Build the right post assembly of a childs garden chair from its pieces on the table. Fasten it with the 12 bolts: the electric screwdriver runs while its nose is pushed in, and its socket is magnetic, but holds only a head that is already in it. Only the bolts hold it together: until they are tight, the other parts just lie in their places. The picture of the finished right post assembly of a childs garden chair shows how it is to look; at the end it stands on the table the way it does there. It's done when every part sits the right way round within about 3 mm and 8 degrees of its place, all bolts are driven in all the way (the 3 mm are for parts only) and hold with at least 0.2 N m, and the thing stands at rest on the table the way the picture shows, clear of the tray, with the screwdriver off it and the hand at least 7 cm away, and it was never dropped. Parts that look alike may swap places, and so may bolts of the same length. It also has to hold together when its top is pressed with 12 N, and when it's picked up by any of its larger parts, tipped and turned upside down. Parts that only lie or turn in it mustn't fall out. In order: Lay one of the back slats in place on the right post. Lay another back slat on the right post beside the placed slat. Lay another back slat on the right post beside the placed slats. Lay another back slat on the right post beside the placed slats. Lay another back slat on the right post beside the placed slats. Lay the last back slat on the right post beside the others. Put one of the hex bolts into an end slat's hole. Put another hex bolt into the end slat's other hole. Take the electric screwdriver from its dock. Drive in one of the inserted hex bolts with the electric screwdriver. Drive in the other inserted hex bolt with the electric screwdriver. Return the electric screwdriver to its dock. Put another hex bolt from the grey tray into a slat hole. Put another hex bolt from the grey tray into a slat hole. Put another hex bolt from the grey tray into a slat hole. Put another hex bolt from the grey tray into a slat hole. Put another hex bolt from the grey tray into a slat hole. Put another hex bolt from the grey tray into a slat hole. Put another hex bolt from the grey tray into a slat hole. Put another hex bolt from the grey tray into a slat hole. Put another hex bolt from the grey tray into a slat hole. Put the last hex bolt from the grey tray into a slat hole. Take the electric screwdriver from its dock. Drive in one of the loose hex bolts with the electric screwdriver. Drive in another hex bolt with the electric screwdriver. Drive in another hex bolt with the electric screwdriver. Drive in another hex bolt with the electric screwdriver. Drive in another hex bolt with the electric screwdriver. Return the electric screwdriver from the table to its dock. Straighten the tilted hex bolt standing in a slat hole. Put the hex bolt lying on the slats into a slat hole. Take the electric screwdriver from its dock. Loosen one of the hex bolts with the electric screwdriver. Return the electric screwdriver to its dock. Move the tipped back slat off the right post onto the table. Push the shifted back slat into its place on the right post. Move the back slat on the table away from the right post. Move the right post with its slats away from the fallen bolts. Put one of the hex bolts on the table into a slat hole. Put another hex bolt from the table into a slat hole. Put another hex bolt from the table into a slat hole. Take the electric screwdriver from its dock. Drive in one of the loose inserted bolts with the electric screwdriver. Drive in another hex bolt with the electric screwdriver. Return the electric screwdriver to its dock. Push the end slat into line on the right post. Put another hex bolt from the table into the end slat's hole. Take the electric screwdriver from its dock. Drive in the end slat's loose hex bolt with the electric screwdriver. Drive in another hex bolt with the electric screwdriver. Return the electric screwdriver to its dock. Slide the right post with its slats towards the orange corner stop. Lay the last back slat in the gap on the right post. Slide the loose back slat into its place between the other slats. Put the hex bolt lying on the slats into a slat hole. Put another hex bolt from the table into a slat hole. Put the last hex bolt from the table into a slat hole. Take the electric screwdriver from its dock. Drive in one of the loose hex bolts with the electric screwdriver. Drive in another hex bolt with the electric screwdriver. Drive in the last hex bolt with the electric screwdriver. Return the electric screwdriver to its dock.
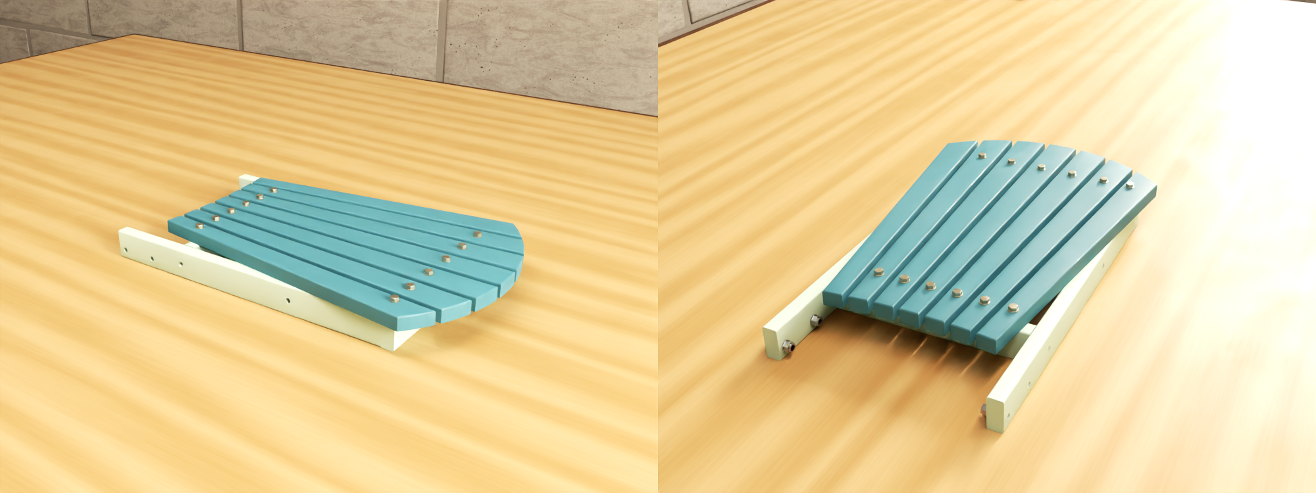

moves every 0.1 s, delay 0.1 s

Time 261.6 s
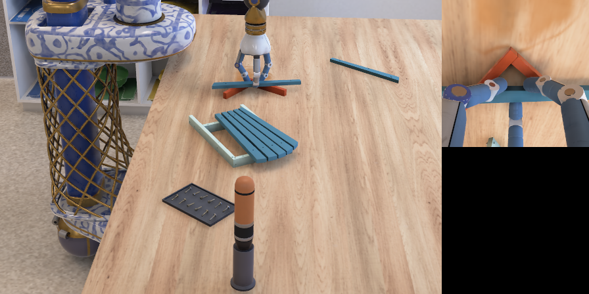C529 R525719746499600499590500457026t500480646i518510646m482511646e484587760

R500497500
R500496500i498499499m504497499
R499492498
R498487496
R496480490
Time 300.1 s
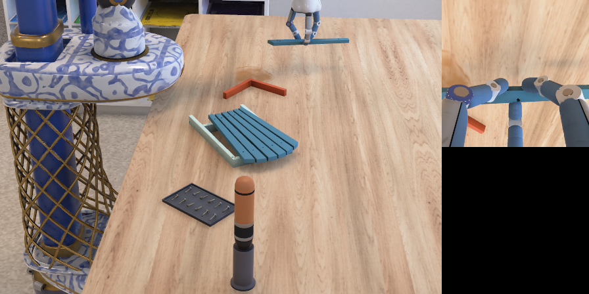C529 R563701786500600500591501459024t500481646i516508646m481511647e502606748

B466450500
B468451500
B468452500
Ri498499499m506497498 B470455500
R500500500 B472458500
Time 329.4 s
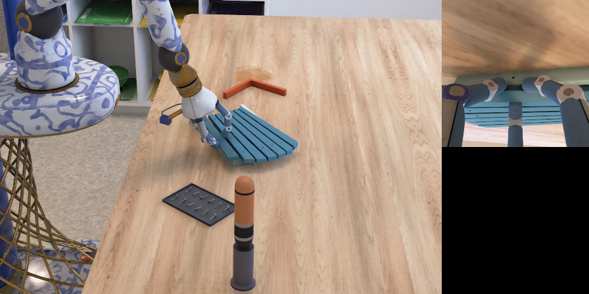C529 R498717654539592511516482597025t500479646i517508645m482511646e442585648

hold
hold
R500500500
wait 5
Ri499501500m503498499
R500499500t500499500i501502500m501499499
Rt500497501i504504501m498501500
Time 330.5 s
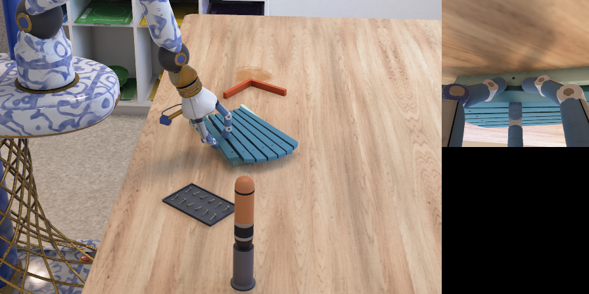C529 R498717654539592511516482597025t500479646i517508645m481511646e442585648

R500498500t500497501i504504501m497502500
R500497499t500497501i504504502
R500495499i502502501
R499494502500500503500t500494500i505503500m495503500
R499490503499500506500t500492500i507504500m493504501
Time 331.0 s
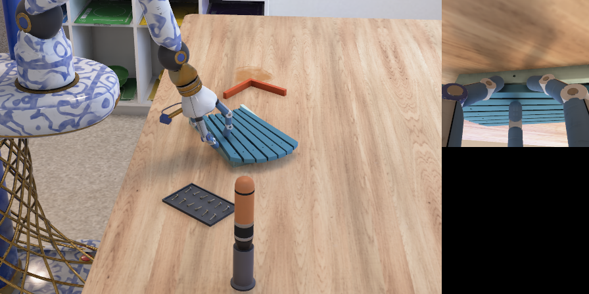C529 R498716654539592510516482597034t500475647i522513647m478513646e441584647

R503484501498500508500t500496500i504502500m496502500e476505463
R508479502497500510500t500494500i507503500m494504500
R512475503497500512500t500496500i504502500m496502500
R513472508497500514500t500491500i508504500m492504500
R513471508498500515500t500497500i503502500m497502500
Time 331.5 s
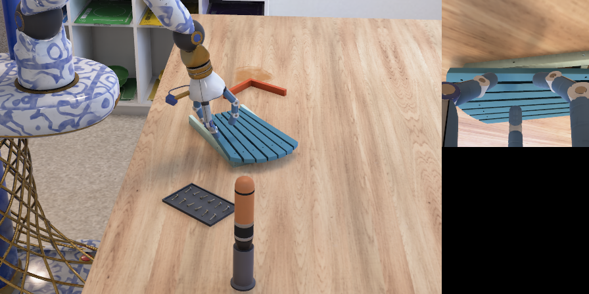C529 R500707656524597505519490598052t500466647i530517647m471517647e433586634

R512474508498500514500t500493500i506504500m494504500
R511478507498500512500t500497500i503502500m497502500
R509482506498499510500t500492500i507504500m492504500
R506488504499500507500t500489500i510506500m489506500
R503495502499500503500t500484500i514508500m486508500
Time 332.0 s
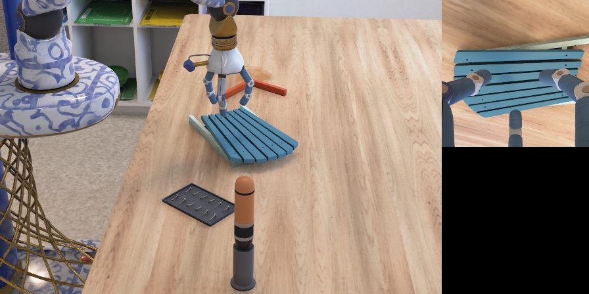C529 R505695659502600500520499598069t500457647i537521647m464521647e438588636

Rt500483500i516509500m485509500
Rt500483500i516509500m484509500
Rt500482500i516509500m484509500
Rt500483499i516509499m484509499
Rt500488499i512507499m488507499
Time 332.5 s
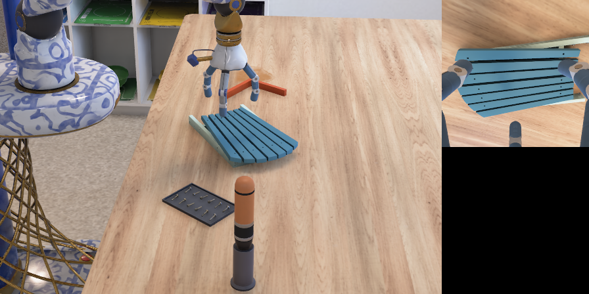C529 R505693660500600499520501598128t500428647i562536647m438536647e439589636

Rt500494500
Rt500497500m498501500
hold
hold
hold
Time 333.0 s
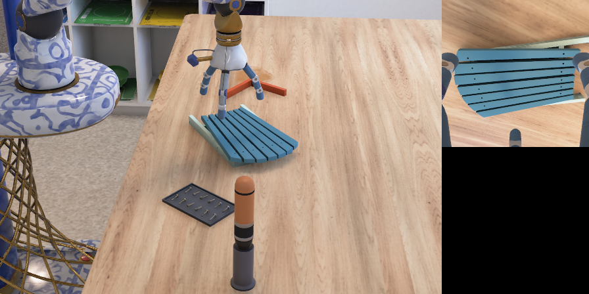C529 R505693660500600499520501598142t500418646i571541646m429541646e439589636

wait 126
R499500499t500503500i498499500m502499500
R497502492500498500500t500506500i495497500m505497500
R495503483500496500500t500507500i494496500m506496500e493504488
R492505474500494500500t500510500i491495500m509495500
R489506468500493500500t500504501i494497502m506497502
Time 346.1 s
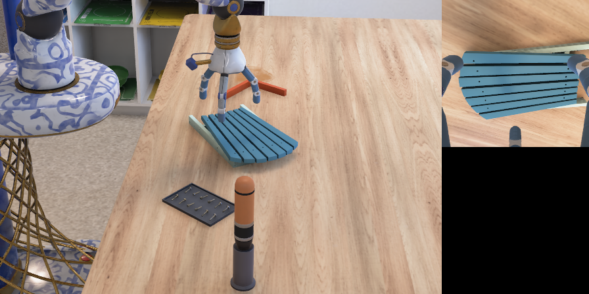C529 R504694655500600499516501599134t500425647i565537647m435537647e438589634

R486507463500492500500t500511502i484491503m516491503
R485508458500490500500t500521502i472484502m528484502
R485508454500489500500t500526501i467481499m533481499
R484509452500490500500t500522498i474485495m526485495
R484510452499490500500t500484497i521512497m479512497
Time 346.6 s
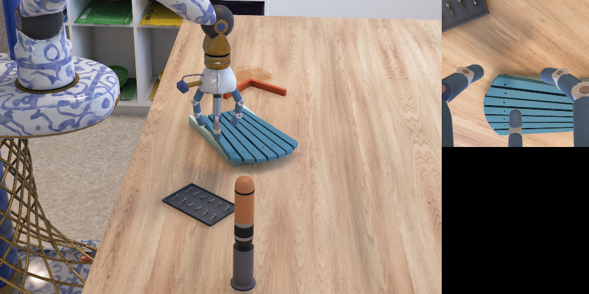C529 R498698634500600500499500600067t500452649i533519649m467519649e431592624

R485510453499489500500t500477498m470517499e483514478
R486510454500489500500
R485509455500490500500
R486508459499491500500
R487507462499492500500
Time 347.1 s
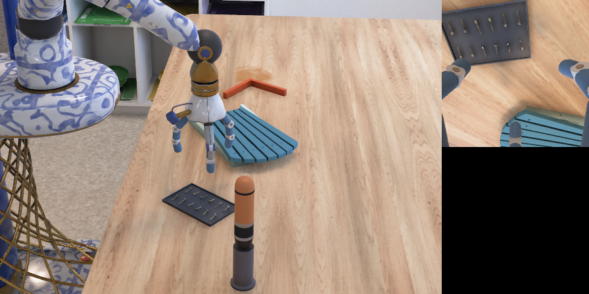C529 R491704607500600500479500598119t500432646i558534647m442534647e421600611

R488507466500493500500
R489508469500493500500
R491508474499495500500
R493508478499497500500
R496510485
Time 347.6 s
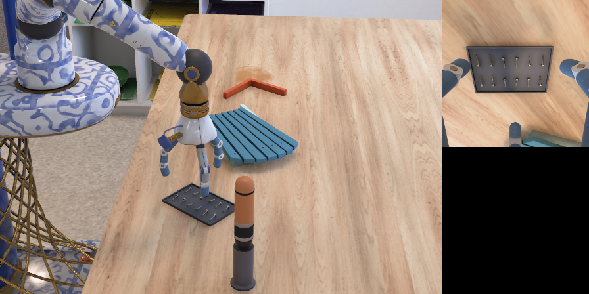C529 R487708593500600500469500595119t500432646i558534646m441534647e417605606

R497511490
R499508495
hold
hold
hold
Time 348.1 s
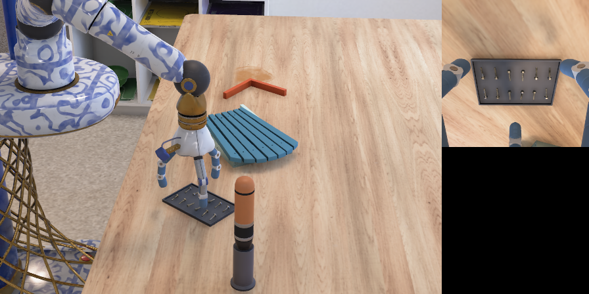C529 R486711589500600500468500595119t500432646i558534646m441534647e417609605

hold
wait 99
R501497504t500497500i503502500m497502500
R503493510t500493500i508505500m492505500e499495502
R506490519500502499500t500498500i503501500m498501500
R509493528500505498500t500495500i505503500m496503500
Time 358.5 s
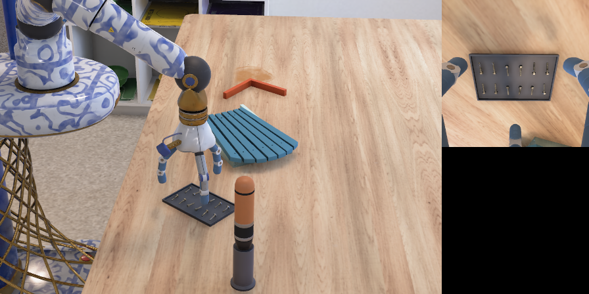C529 R487709593501600499470501595131t500427646i564537646m436537647e417606606

R512496538501508497500t500494501i507504500m493504500
R514498545502511497500t500495501
R515499548502513496500t500494500e510488513
R515500551503513496500
R515500551503512495500
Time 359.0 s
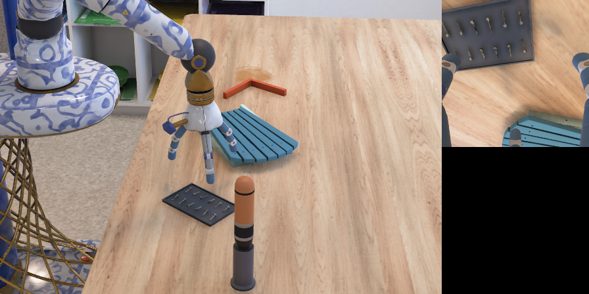C529 R493708616507600501489500599142t500418647i571541646m429541647e422599613

R515500551503512495500
R515500550503513496500
R515499547503512496500
R514500543503511496500
R512501539503509497500
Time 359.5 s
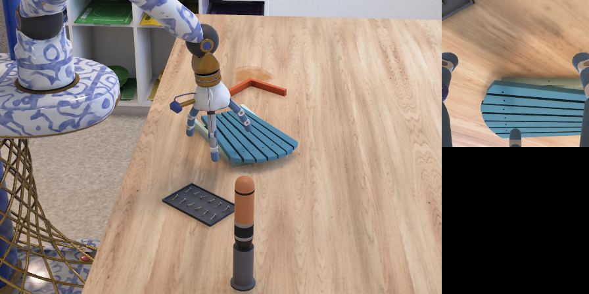C529 R499708640514599503509496600142t500417647i571541646m429541647e429593622

R510503534503508497500
R509505530503506498500e515500511
R507508523
R505512517501501499500
R503513512
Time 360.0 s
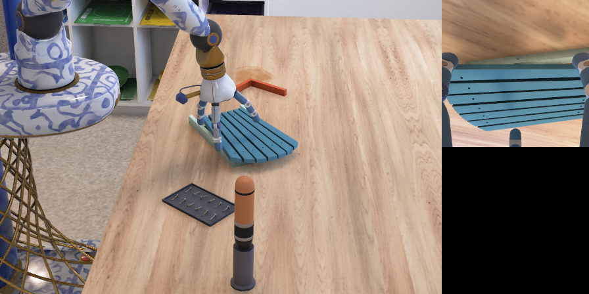C529 R503711655518598506519491598142t500417647i571541646m429541647e437592630

R502512507
R501508503
R501504501
hold
R502500500
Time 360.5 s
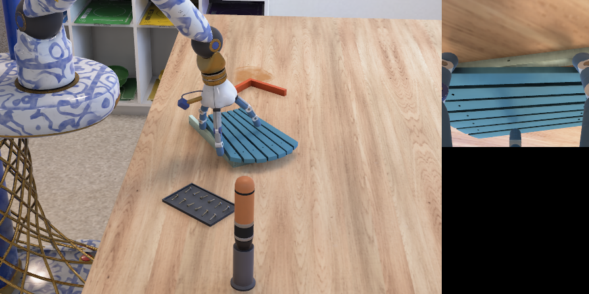C529 R504715658518598506519491598142t500417647i571541646m429541647e442594633

hold
R503500500
hold
R502499500
R501499501
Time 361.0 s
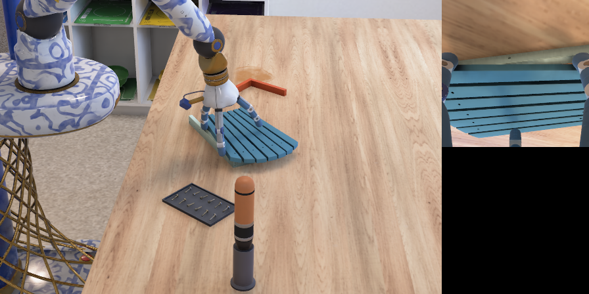C529 R505715658518598506519491598142t500417647i571541646m429541647e442594633

R501500501
R502500500
hold
R501500500
hold
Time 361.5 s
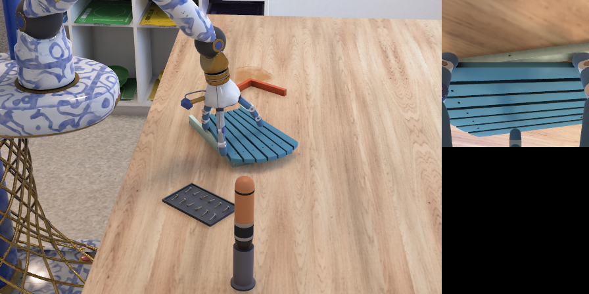C529 R506715658518598506519491598142t500417647i571541646m429541647e443595633

hold
Rt500501500
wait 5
R499496500500500501500
R497489499499500502500t500501500
R497481499498500504500
R499475500498500506500
R501472502498500507500t500499500
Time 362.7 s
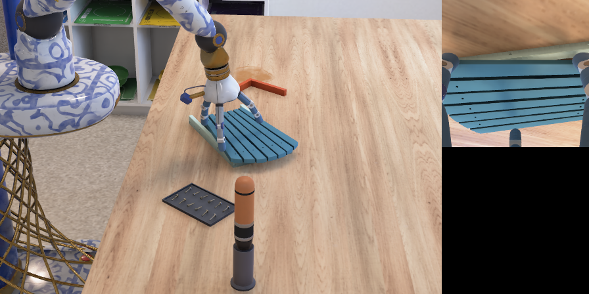C529 R505710658514599504520493598142t500419647i571541646m429541647e440592633

R501473503499500507500
R501476503499500507500
R501479503499500506500e500498502
R501482503499500505500
R501484501499500504500
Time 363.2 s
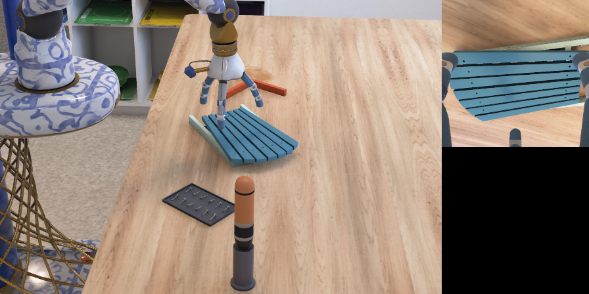C529 R505698659504600501520498598142t500418647i571541646m429541647e439590635

R501489501499500503500
R500495500
hold
hold
hold
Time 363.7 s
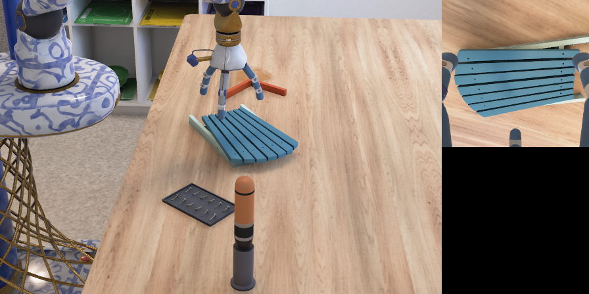C529 R505693660500600500520500598142t500418647i571541646m429541647e439589636

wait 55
R500500498500503500500t500504500i497498500m503498500
R497502491500513500500t500505500i495497500m505497500
R495504483500524500500t500508500i493496500m507496500
R493505477500531500500t500509500i494496500m506496500
R492506474500534500500t500505501i492496502m507496502
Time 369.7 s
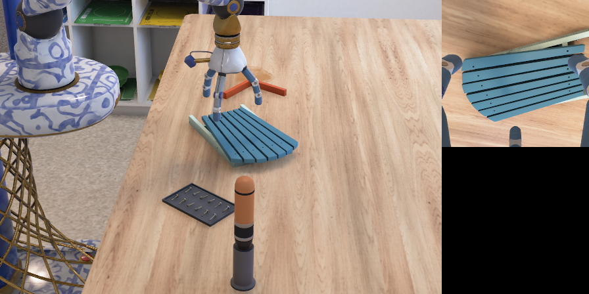C529 R504695655500600500543500591133t500425647i565537647m435537647e438587636

R491506474500536500500t500513502i481489503m518490503
R491506474500536500500t500514502i480489502m519489502e495499498
R492506474500536500500t500521501i473484499m527484499
R492506473500536500500t500517499i480488497m520488497
R492506474500536500500t500522496i478487493m522487493
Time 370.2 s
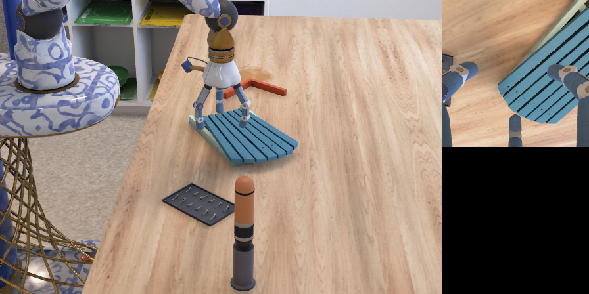C529 R500698641500600500589500546077t500447649i538522649m462522649e435586636

R492506474500535500500t500519495i484491493m516491493
R492506474500535500500t500517494i486492493m515492493
R492505474500536500500t500496497i512507498m489507498
R492505474500536501500t500494496i513507497m487507497
R492506474499535500500t500499494i505503492m496503492e500502496
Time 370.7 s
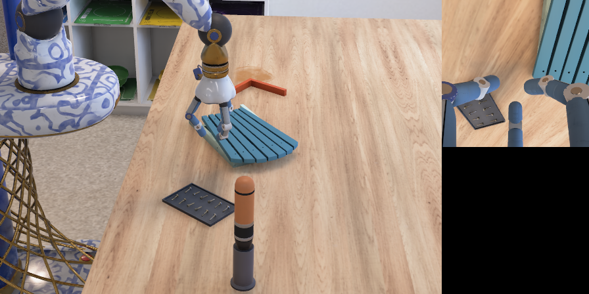C529 R497701628500600501599500489035t500469643i520511641m480512641e435586635

R492507475499535500500t500506491i498499492m502499492
R492506474500536500500t500503496i502501498m498501498
R492506474500536500500t500502496i499500498m500500498
R492507474500535500500t500505498i494497499m505497499
R492508475499535500500t500507498i491495498m509495498
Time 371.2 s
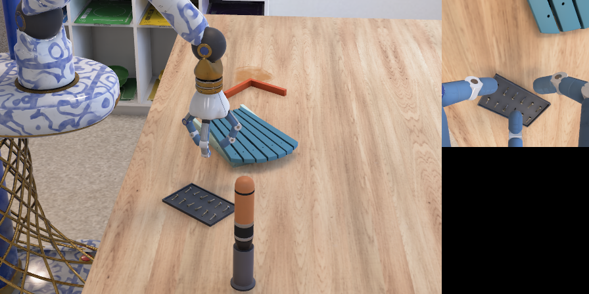C529 R494704614500600501572501431048t500468635i528516634m472516635e436588633

R493510476499533500500t500508499i490494499m509495499
R493514477500525500500t500508500i489494500m511494500
R493518479500515500500t500511500i494496500m509495500
R494520483t500510500i495497500m505497500
R496519488499502500500t500499499i497498498m503498498
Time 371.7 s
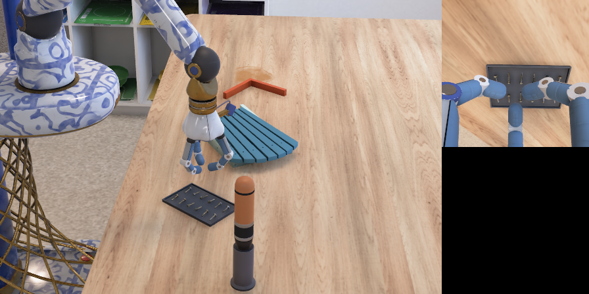C529 R491711602500600501531501405018t500481633i514508633m486508633e438593630

R497517492t500503496i489494494m510494493
R498514495t500508493i485491489m516491488
R499508498t500512492i484491487m516490487
Rt500508496i489495492m511494492
Rt500498504i505505505m495505505
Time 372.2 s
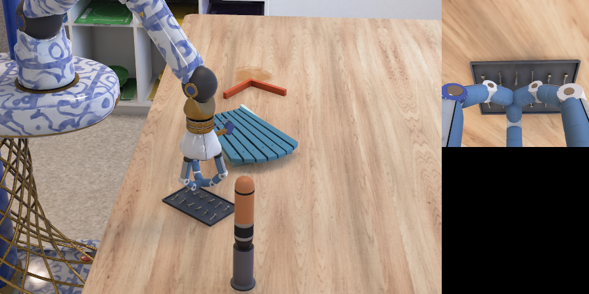C529 R490719598500600501529501404000t500490628i506501628m494501628e440598627

hold
hold
hold
Ri501501500
hold
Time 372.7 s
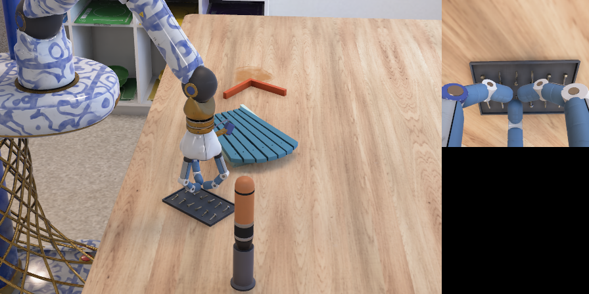C529 R490719598500600500529500404009t500488632i511506632m489506633e440598627

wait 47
R500501500
R500505500500499499500
R500510500500498499500
R500512500500498499500
R500512500
R500509500499499500500e500506495
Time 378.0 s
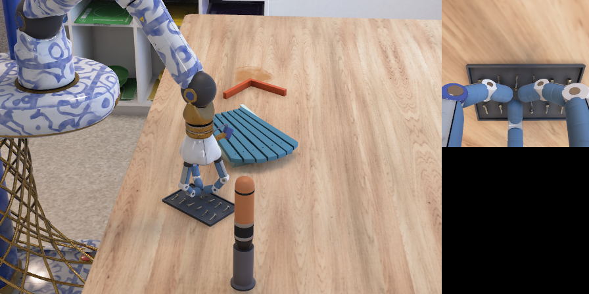C529 R490722598501600501531500405009t500488632i511506632m489506633e441600626

R500507500
R500504499
hold
hold
hold
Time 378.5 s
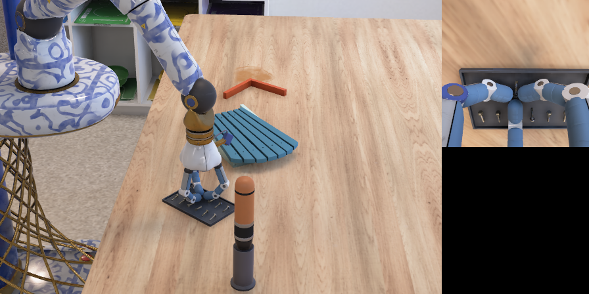C529 R490725597501600500532499405009t500488632i511506632m489506633e441602624

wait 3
R500500500
R500501500
hold
R500501500
hold
R501501500
hold
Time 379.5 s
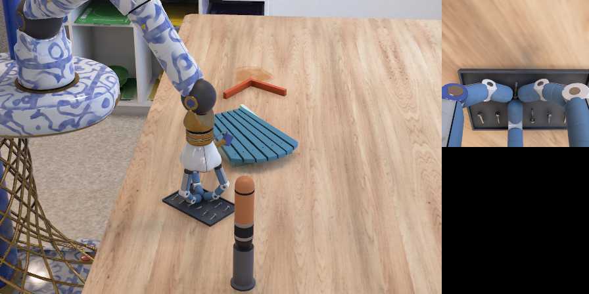C529 R490726597501600500532499405009t500488632i511506632m489506633e442602624

R500501500
hold
R499501500
R500501500
R500501500
hold
